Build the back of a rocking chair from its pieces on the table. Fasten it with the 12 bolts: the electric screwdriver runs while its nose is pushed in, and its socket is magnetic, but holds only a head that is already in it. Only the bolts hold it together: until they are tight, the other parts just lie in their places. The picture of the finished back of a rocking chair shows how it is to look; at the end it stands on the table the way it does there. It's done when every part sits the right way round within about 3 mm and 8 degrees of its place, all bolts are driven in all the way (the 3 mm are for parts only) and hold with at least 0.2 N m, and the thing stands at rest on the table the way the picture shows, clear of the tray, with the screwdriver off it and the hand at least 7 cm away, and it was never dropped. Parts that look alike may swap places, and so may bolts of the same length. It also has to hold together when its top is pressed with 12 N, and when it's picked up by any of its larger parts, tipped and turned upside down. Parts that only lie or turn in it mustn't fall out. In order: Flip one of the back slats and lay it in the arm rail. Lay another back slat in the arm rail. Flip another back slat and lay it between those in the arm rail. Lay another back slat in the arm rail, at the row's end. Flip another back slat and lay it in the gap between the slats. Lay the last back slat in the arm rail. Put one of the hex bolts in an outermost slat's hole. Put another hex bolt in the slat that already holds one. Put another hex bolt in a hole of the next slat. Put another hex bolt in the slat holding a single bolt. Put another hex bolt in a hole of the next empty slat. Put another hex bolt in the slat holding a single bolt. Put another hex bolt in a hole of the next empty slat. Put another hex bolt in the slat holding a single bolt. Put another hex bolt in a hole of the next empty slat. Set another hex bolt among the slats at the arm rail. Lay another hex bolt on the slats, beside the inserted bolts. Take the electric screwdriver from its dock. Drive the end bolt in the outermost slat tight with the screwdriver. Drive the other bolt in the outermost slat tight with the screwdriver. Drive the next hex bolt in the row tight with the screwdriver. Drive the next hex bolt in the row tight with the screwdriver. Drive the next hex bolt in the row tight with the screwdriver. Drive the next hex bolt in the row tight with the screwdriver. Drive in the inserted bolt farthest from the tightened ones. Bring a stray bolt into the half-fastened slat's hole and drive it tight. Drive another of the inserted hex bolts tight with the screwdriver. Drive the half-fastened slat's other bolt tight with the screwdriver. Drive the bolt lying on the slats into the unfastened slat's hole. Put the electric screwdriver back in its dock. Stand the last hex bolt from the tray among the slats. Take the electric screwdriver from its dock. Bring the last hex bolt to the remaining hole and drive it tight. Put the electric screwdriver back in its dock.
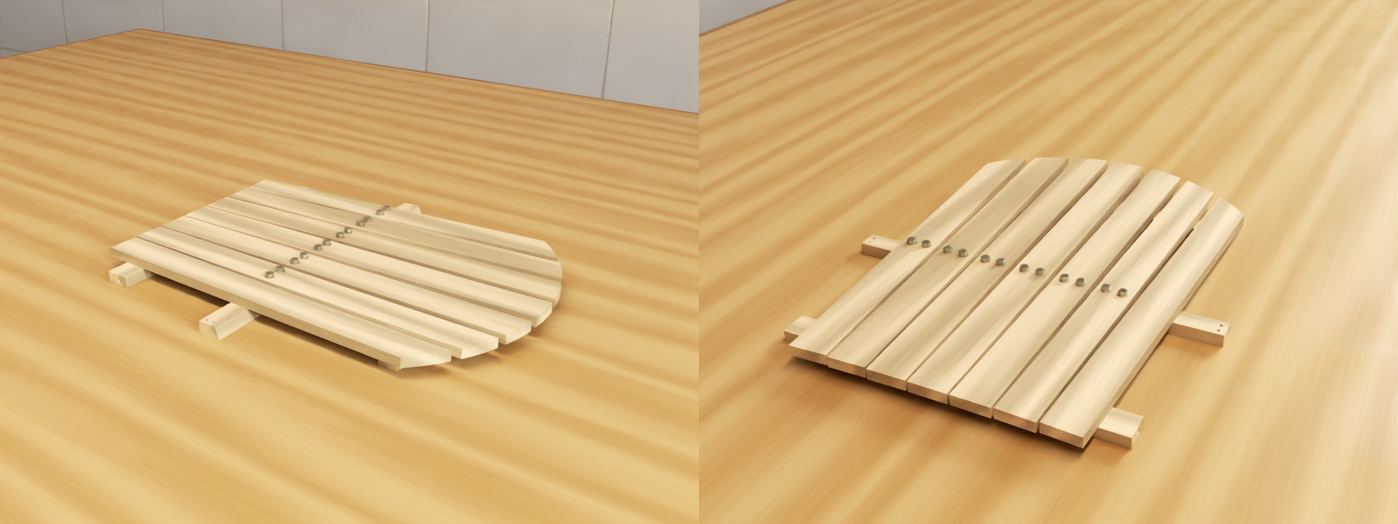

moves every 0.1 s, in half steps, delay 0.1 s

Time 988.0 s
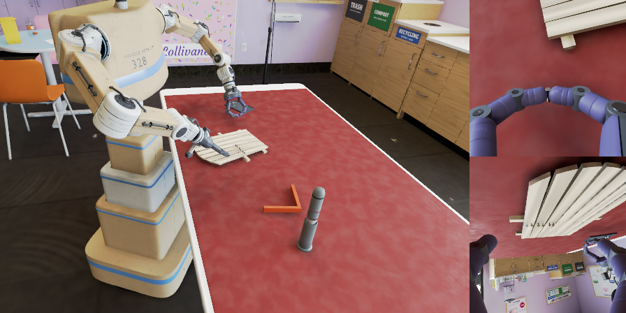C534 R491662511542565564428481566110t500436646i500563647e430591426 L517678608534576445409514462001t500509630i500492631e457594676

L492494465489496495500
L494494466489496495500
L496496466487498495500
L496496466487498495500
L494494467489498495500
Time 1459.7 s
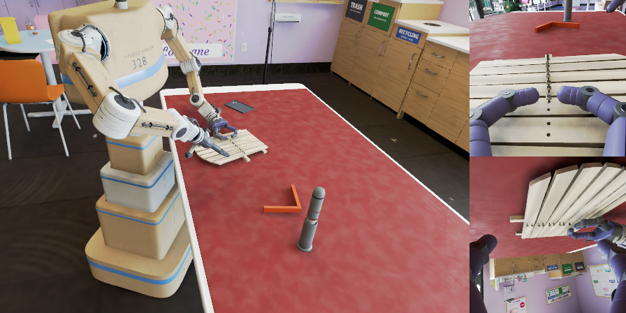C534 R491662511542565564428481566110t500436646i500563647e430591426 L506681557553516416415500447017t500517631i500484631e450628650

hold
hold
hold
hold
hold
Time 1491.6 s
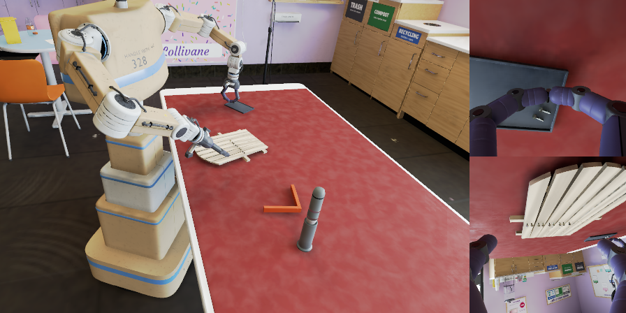C534 R491662511542565564428481566110t500436646i500563647e430591426 L504684664493600504413492549001t500510631i500492631e466585673

L503514495494500490500
L501512496
L500510498
L499506498
Li500507496
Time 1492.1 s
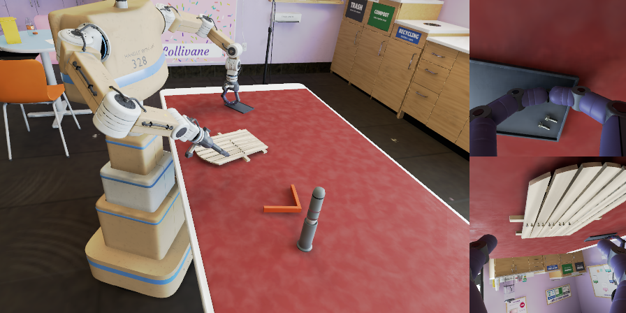C534 R491662511542565564428481566110t500436646i500563647e430591426 L506687663499600501413499549001t500510631i500492631e464586674

L498498500
hold
hold
hold
hold
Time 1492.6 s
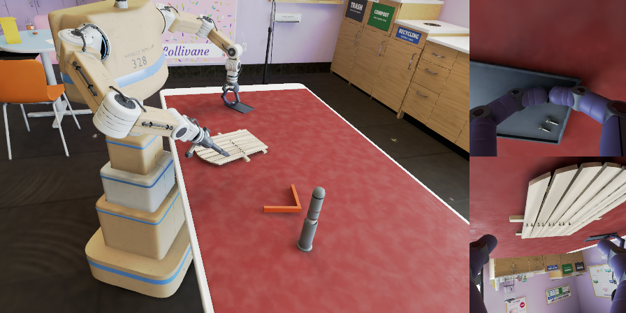C534 R491662511542565564428481566110t500436646i500563647e430591426 L506688663499600500413499549001t500510630i500492631e465586674

Lt500497498i500505497
Lt500499499i500502499
Lt500501500i500499500
Lt500504500i500496500
Lt500505500i500495500
Lt500503500
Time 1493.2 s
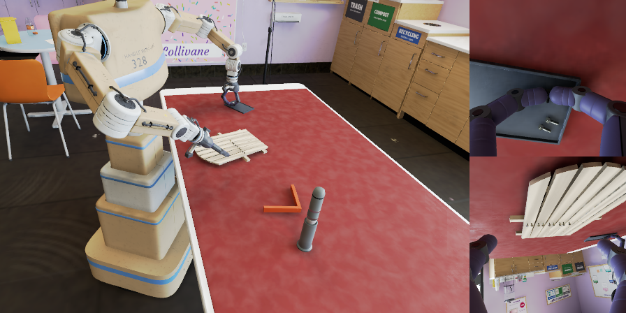C534 R491662511542565564428481566110t500436646i500563647e430591426 L506688663499600501413499549002t500510630i500492631e465586674

hold
hold
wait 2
L496490499
L496464499
L498444500
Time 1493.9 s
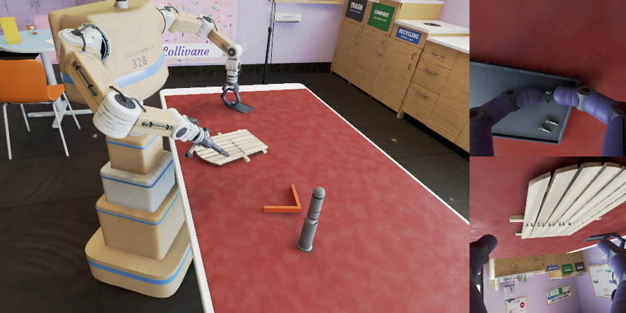C534 R491662511542565564428481566110t500436646i500563647e430591426 L506688663499600500413499549010t500514630i500487631e464586674

L498456500
hold
hold
hold
hold
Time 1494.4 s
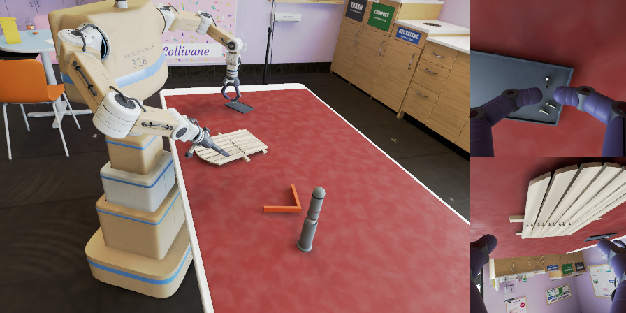C534 R491662511542565564428481566110t500436646i500563647e430591426 L506680663500600501413499549010t500514630i500487631e463582676

hold
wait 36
L496496499500508498500t500498500i500501500
L496498499499526498500
L496498501499536498500
L496498499500524500500
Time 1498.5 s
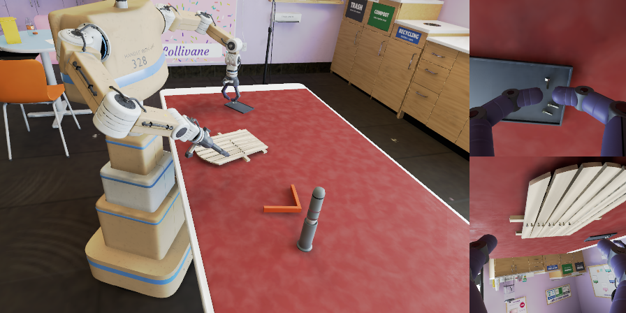C534 R491662511542565564428481566110t500436646i500563647e430591426 L506681663500600500420500560008t500512630i500488631e462582677

hold
hold
L498496500
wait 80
L498500500500498500500
L498512500500494500500
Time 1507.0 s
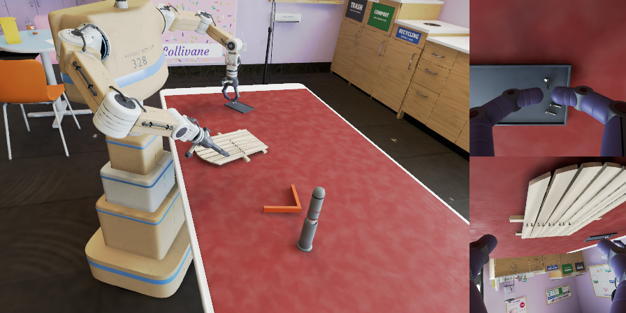C534 R491662511542565564428481566110t500436646i500563647e430591426 L506681663500600500424500565007t500512630i500488631e462582677

L498524500500492500500
L499524498500494498500
L500518498500496498500
L498514500
L498510500
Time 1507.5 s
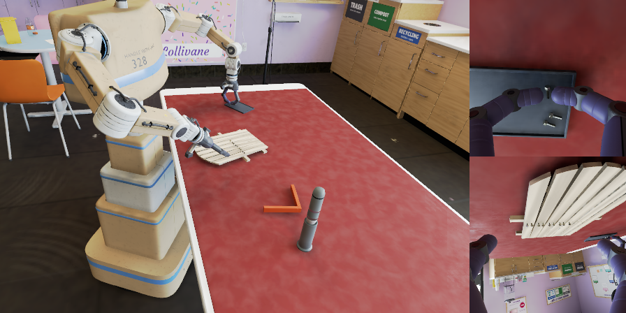C534 R491662511542565564428481566110t500436646i500563647e430591426 L506687663500600500421500561007t500512630i500488631e463585675

hold
hold
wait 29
L499498498
hold
L497498497
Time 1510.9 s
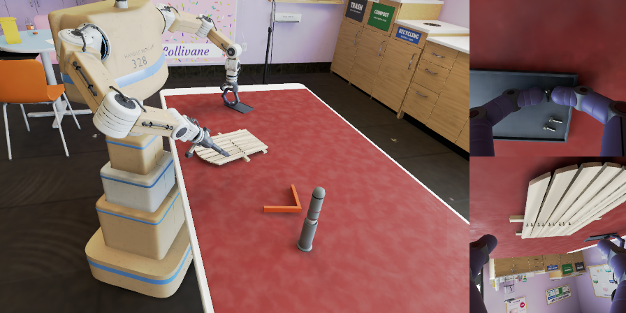C534 R491662511542565564428481566110t500436646i500563647e430591426 L506688663500600500421500561007t500512630i500488631e464586675

hold
hold
hold
hold
hold
hold
hold
hold
hold
hold
hold
hold
hold
hold
L498498500
hold
L498496500
hold
L498496500
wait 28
Lt500496500i500505500
Lt500495500
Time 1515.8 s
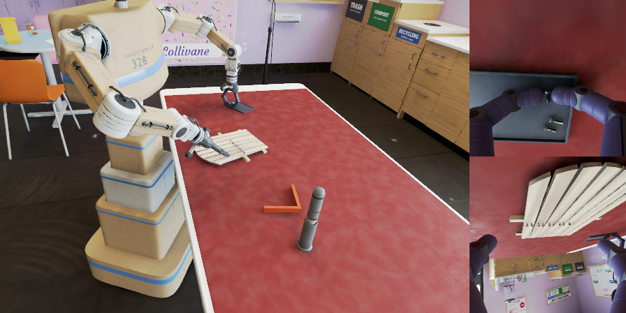C534 R491662511542565564428481566110t500436646i500563647e430591426 L506689663500600500421500561007t500512630i500488631e464586675

Li500505500
Lt500500499i500502499
Lt500500498i500504497
hold
Lt500498499
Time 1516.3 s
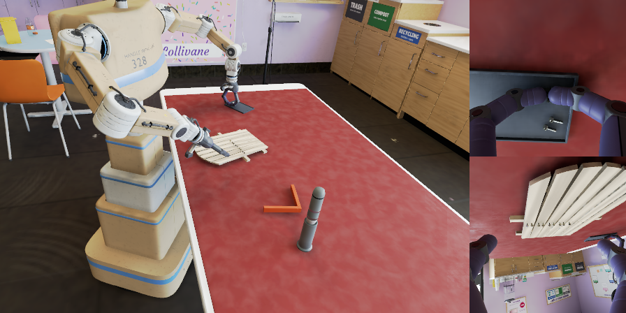C534 R491662511542565564428481566110t500436646i500563647e430591426 L506688663500600500421500561001t500509630i500491631e464586675

Li500503499
hold
hold
hold
hold
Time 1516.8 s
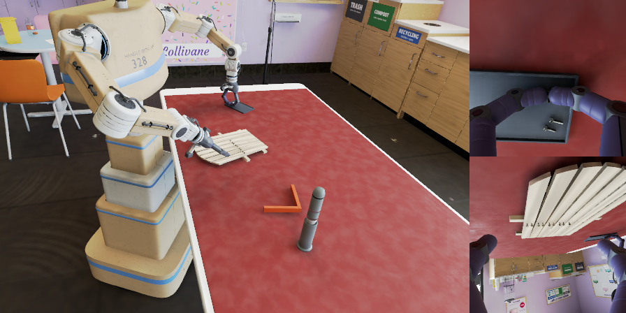C534 R491662511542565564428481566110t500436646i500563647e430591426 L506688663500600500421500561001t500509630i500492631e464586675

L498494500t500496498i500505497
L496488499i500507497
L499480498i500507496
L504472493
L506472493
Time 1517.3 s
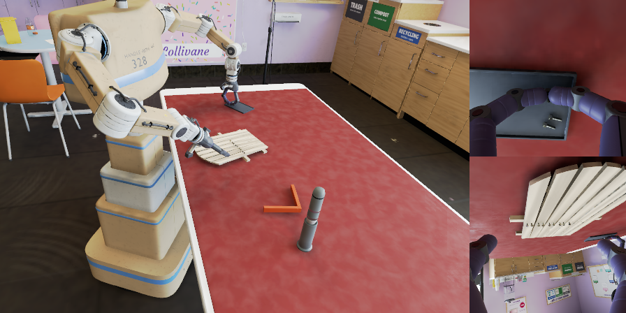C534 R491662511542565564428481566110t500436646i500563647e430591426 L506687663501600500421500561001t500509630i500492631e463585675

L503482495
hold
hold
hold
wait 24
L497496495498498500500
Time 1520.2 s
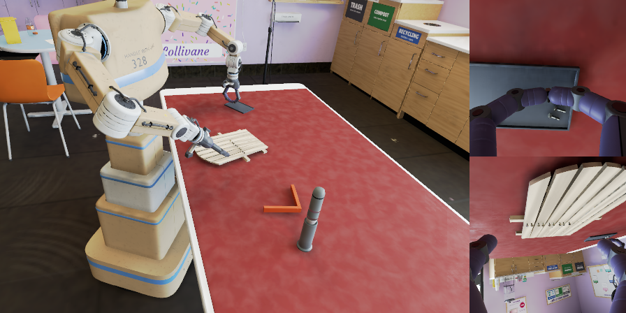C534 R491662511542565564428481566110t500436646i500563647e430591426 L507683662500600500421500561001t500509630i500492631e464584675

L497496489496496499500
L497494481495494497500
L497494472491490494500
L495492464487488493500
L496492458485486492500
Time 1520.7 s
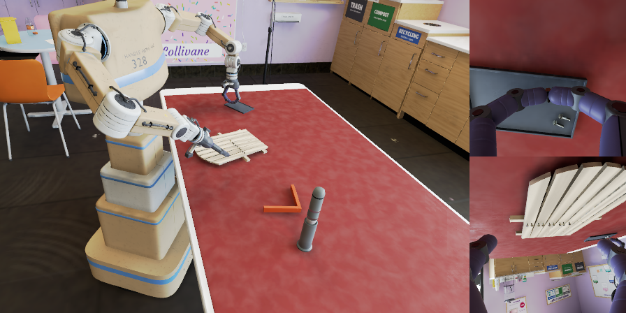C534 R491662511542565564428481566110t500436646i500563647e430591426 L507683657504600495417506556001t500509630i500492631e462584676

L497492456484486492500
L497492454484486492500
L495492453483484494500
L497494456481484493500
L497494456481486493500
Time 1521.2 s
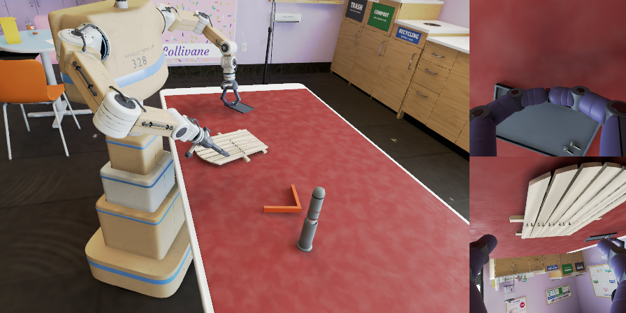C534 R491662511542565564428481566110t500436646i500563647e430591426 L507682647511598483412517544001t500509630i500492631e459583679

L495492455483486494500
L495492453483486494500
L497492456483486496500
L497492456481486495500t500495497
L497492456481486495500e500498502
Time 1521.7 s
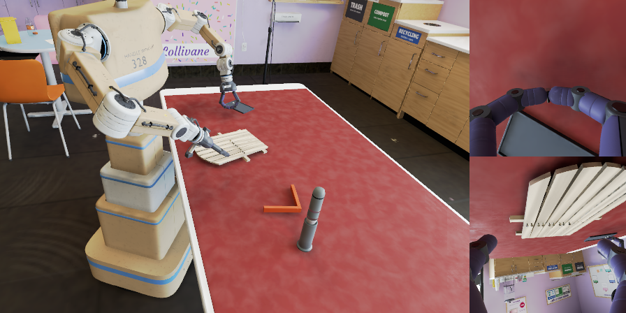C534 R491662511542565564428481566110t500436646i500563647e430591426 L506681633520593469408528526001t500509630i500492631e456582680

L496494458481486495500
L499492456481486495500t500496497
L497492456482488498500
L499492456482488498500
L499494456480488497500
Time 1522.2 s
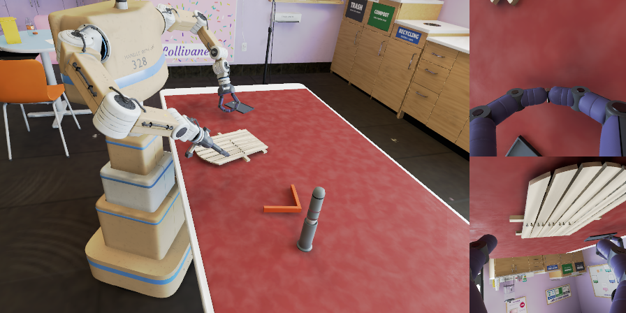C534 R491662511542565564428481566110t500436646i500563647e430591426 L506680622527587457407534511001t500509630i500492631e456583680

L497494456480488497500
L495494453480488497500
L495492453480488497500
L495492455480488499500
L496492458480488499500
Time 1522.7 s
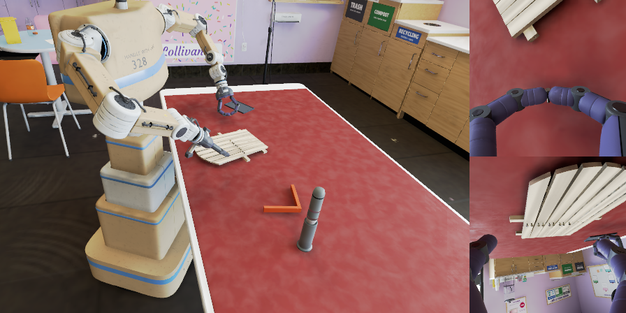C534 R491662511542565564428481566110t500436646i500563647e430591426 L506678609534576445407536492001t500509630i500492631e456587680

L496492458480490499500
L494494457478490498500
L497494456478490498500
L497494456479490501500
L499494454479490501500
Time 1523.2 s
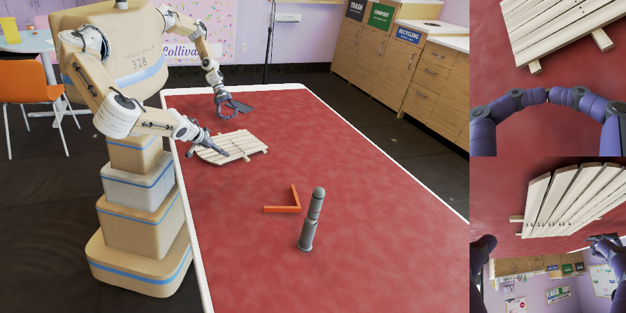C534 R491662511542565564428481566110t500436646i500563647e430591426 L506677597540565435409533476001t500509630i500492631e456592678

L499494454479490501500
L499492456477490500500
L496492458477492500500
L497494456479492501500
L495496455479492501500
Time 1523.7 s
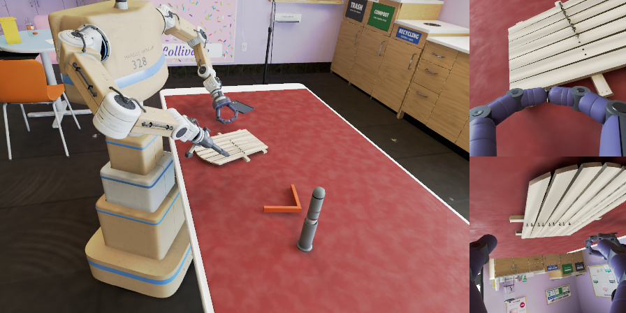C534 R491662511542565564428481566110t500436646i500563647e430591426 L506676585545552427411525463001t500509630i500492631e456600674

L497494456479492501500
L499492456479492503500
L499492454477494502500
L499494454477494502500e502536468
L497494454477494502500
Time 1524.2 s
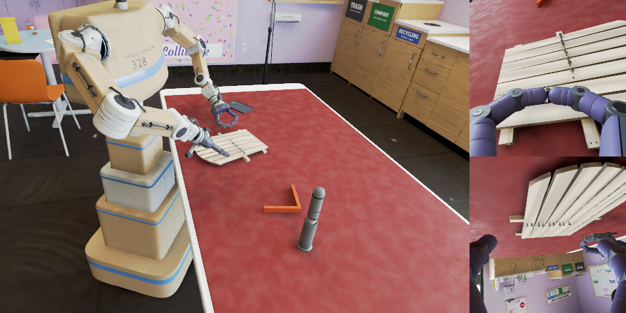C534 R491662511542565564428481566110t500436646i500563647e430591426 L506675573549537421413515453001t500509630i500492631e455610668

L497494454477496502500
L496496458479496503500
L498498460481496501500
L498502468483496502500
L498506475487496501500
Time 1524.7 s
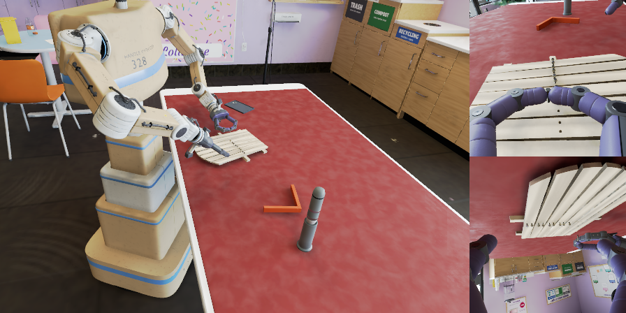C534 R491662511542565564428481566110t500436646i500563647e430591426 L506674562551523417415503448001t500509630i500492631e454619659

L498514483494498500500
L498522493498500501500
L497522497
L498520500t500496498
L498514500
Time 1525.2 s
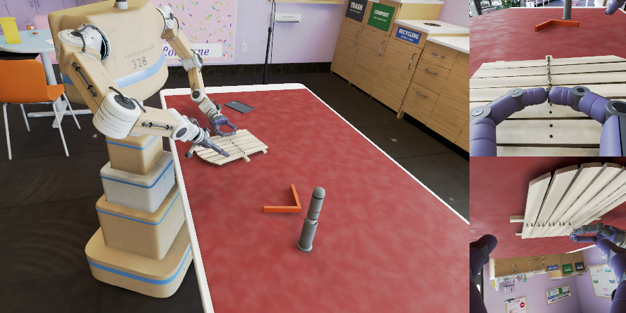C534 R491662511542565564428481566110t500436646i500563647e430591426 L506679559552519417415499447001t500509630i500492631e452625653

L498510501
L498504501
hold
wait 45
L498500500
L496502499
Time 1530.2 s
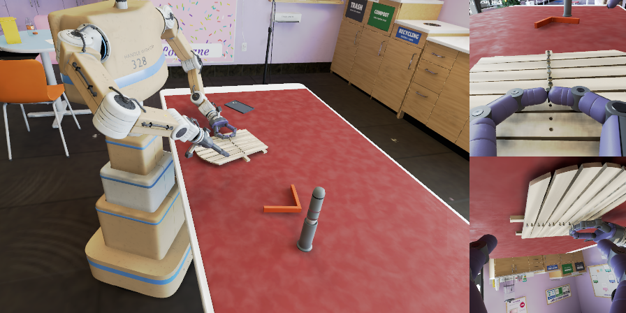C534 R491662511542565564428481566110t500436646i500563647e430591426 L506681559552519417415499447001t500509630i500492631e452626652

L496504499
hold
hold
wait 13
L496496501
hold
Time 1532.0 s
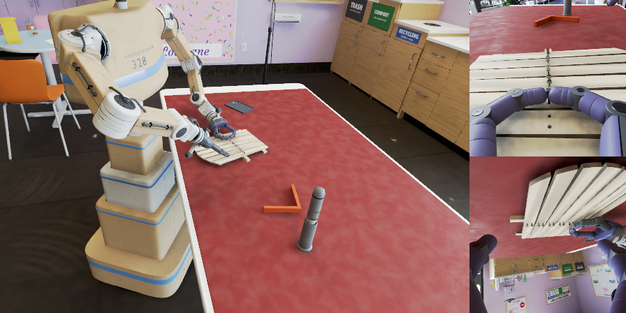C534 R491662511542565564428481566110t500436646i500563647e430591426 L506682559552519417415499447001t500509630i500492631e451627651

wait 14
L500498500
L500498498
hold
hold
hold
hold
hold
hold
hold
hold
hold
hold
hold
hold
Lt500495497
hold
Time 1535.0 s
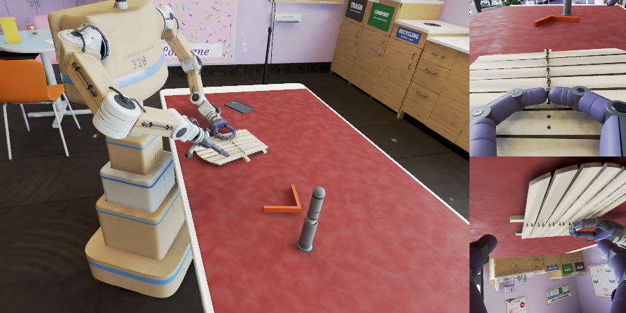C534 R491662511542565564428481566110t500436646i500563647e430591426 L506682558552519417415499447001t500509630i500492631e451627651

Lt500496497
hold
L498498501
hold
hold
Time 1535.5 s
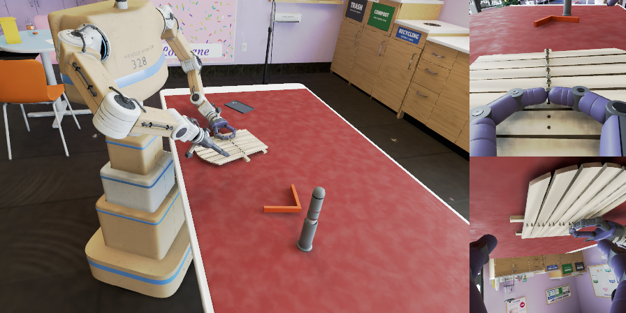C534 R491662511542565564428481566110t500436646i500563647e430591426 L506682558552519417415499447001t500509630i500492631e451627651

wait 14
L498500500
hold
hold
hold
hold
hold
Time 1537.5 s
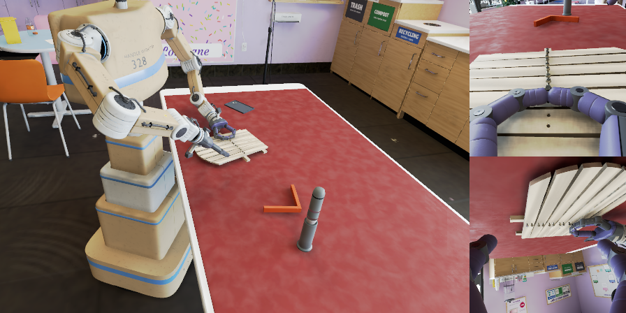C534 R491662511542565564428481566110t500436646i500563647e430591426 L506683558552519417415499447000t500508629i500494630e451627651

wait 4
Li500505498
hold
hold
Lt500496498i500505497
hold
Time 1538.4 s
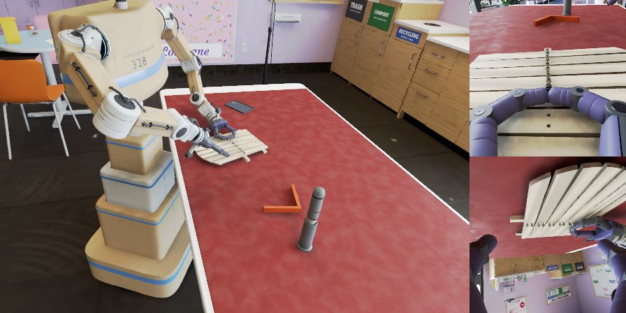C534 R491662511542565564428481566110t500436646i500563647e430591426 L506683558552519417415499447000t500508629i500494630e451627651

hold
hold
Li500506497
hold
hold
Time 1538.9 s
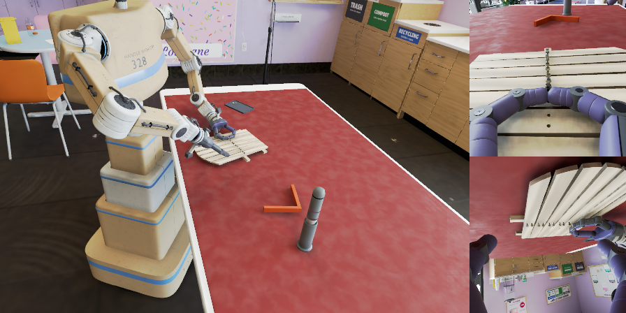C534 R491662511542565564428481566110t500436646i500563647e430591426 L506683558552519417415499447000t500508629i500494630e451627651

Lt500496498
hold
hold
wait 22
Li500506496
hold
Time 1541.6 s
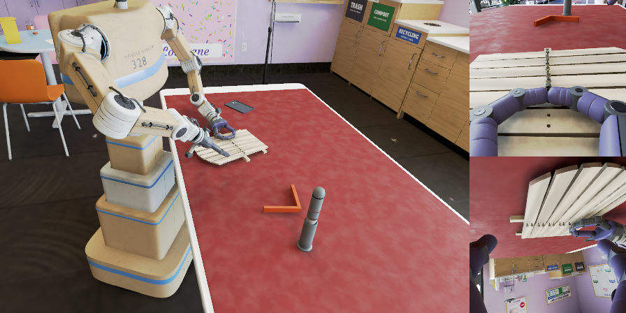C534 R491662511542565564428481566110t500436646i500563647e430591426 L506683558552519417415499447000t500507630i500494631e451627651

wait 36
Li500507496
hold
hold
hold
hold
hold
hold
hold
hold
hold
hold
hold
hold
hold
hold
hold
hold
hold
hold
hold
hold
hold
hold
hold
L498494500
L498490500
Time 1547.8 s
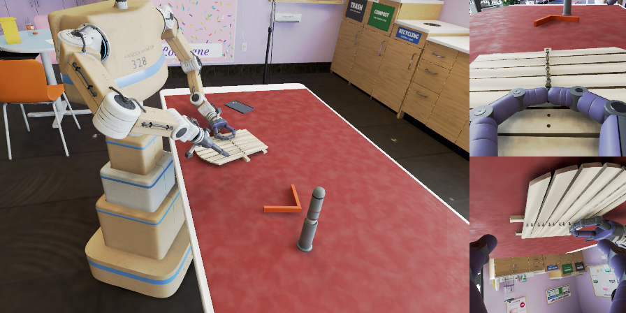C534 R491662511542565564428481566110t500436646i500563647e430591426 L506683558552519417415499447000t500508630i500494631e451627651

L498482501
L498472501e511486513
L499466504
L498468508
L499474512504500501500
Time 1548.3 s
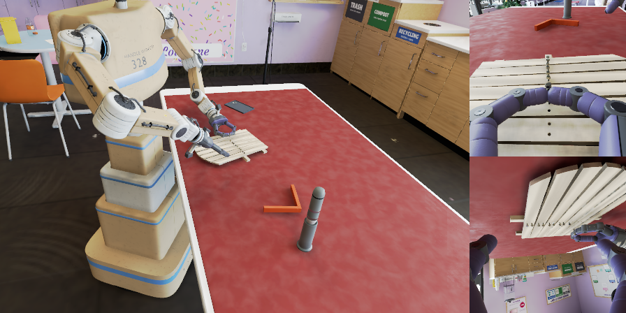C534 R491662511542565564428481566110t500436646i500563647e430591426 L506678559552520417415499447000t500508630i500494630e453624654

L498482516508500502500
L501490521508502500500
L502494523510502502500
L504496526512502503500
L505496530512500503500
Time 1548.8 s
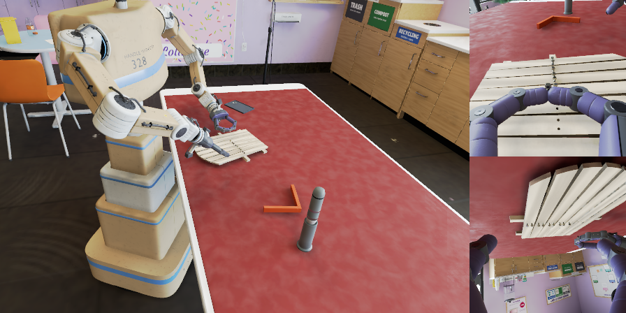C534 R491662511542565564428481566110t500436646i500563647e430591426 L506674564551526418415501448000t500508630i500494630e454619660

L503496530512502503500
L501498527512502503500
L501498527512502503500
L501496527512502503500
L503496528512502503500
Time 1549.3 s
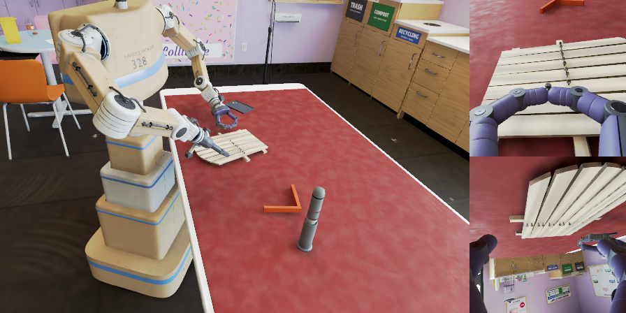C534 R491662511542565564428481566110t500436646i500563647e430591426 L507675571549536421414505449000t500508630i500494630e455612666

L504498526512500503500
L503498528512500503500
L505496528512502503500
L505496528512502503500
L503496528512502503500
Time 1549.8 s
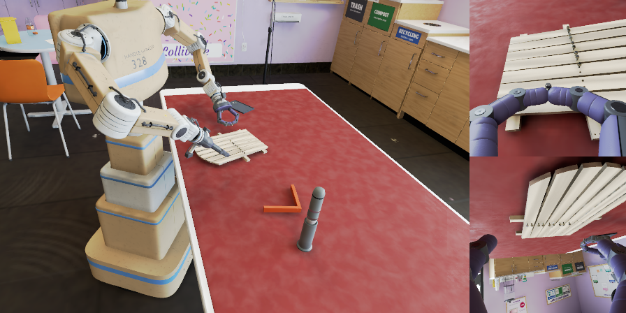C534 R491662511542565564428481566110t500436646i500563647e430591426 L508675578548544424414507450000t500508630i500494630e456606670

L504496526511502505500
L504498526511502505500
L503500528512502503500
L503498528512502503500
L503498528512502503500
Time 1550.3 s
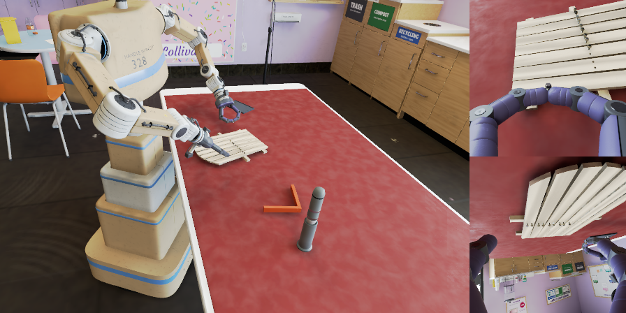C534 R491662511542565564428481566110t500436646i500563647e430591426 L510675586545554429412510453000t500508630i500494630e457600673

L504498526512504503500e509478506
L504498526512504503500
L504498526511502505500
L501496527511502505500i500506496
L501496527512502503500
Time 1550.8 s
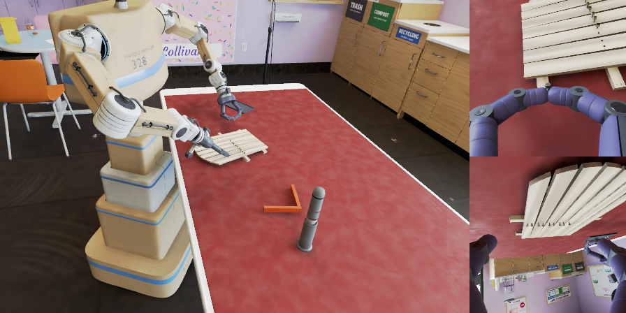C534 R491662511542565564428481566110t500436646i500563647e430591426 L511676593541562433411512456000t500508630i500494630e458595675

L503496528512502503500
L504498526511502505500
L504498526511502505500
L504496524512504503500
L502496525512504503500
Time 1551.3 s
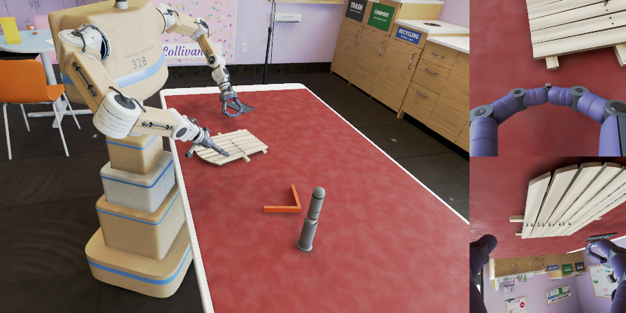C534 R491662511542565564428481566110t500436646i500563647e430591426 L512676601537571440410513459000t500508630i500494630e458591677

L502496525511502505500
L502498525511502505500
L504496526512502503500
L503498528512504503500
L503498528511504505500
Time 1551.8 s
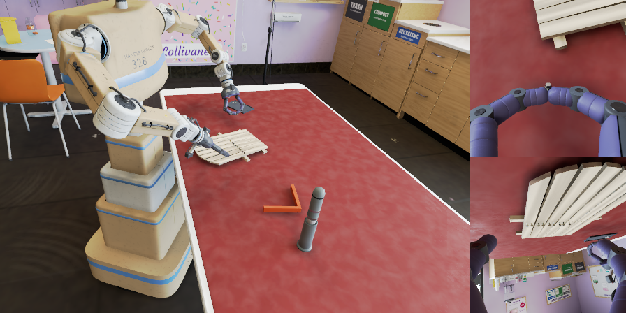C534 R491662511542565564428481566110t500436646i500563647e430591426 L514676609534578447408514462000t500508630i500494630e458588678

L504498526511502505500
L502498525511502505500
L502498525511504505500
L502498525511504505500
L504498526511502505500
